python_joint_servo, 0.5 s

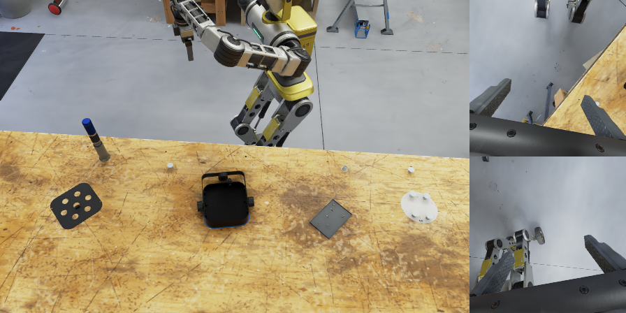R joints 56 100 -34 129 -71 103 -141, 269 -379 284, 0 0 -100, -10 -99 0, 110. L joints 115 4 -87 78 114 -99 71, 401 -50 351, -1 0 -100, 10 99 0, 110. Torso joints 389. Base. Camera 660 1138 1245, -21 -55 -81, -93 37 0
right.servo_j([0.971, 1.753, -0.590, 2.245, -1.238, 1.803, -2.457])
right.gripper.move(0.110)
left.servo_j([2.004, 0.066, -1.523, 1.370, 1.987, -1.728, 1.246])
left.gripper.move(0.110)
torso.move(0.389)
base.move(0.000, 0.000, 0.000)

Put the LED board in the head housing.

right.servo_j([0.980, 1.442, -0.511, 2.179, -1.348, 1.995, -2.384])
left.servo_j([2.001, 0.183, -1.528, 1.466, 1.985, -1.730, 1.320])
base.move(0.034, -0.002, -0.053)
